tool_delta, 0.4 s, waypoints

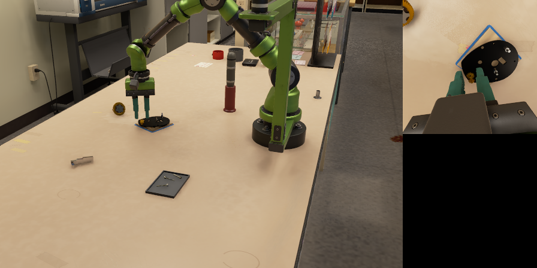R -201 531 1345, 0 100 -1, 99 0 13, 25. Camera 576, 0 41 91, 100 0 0

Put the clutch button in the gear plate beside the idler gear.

R500500482500500500505
